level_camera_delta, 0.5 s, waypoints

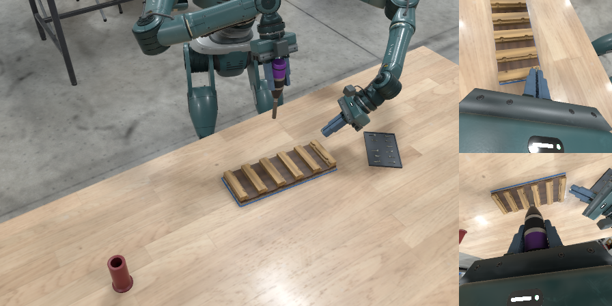R 132 689 969, 18 92 -34, 89 0 46, 36. L 289 872 989, -69 71 -10, -10 5 99, 2. Base. Camera 949, 0 70 72, 100 -1 0

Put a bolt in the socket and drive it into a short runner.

R500498500500501501464 L380480490495497566503 B500500500
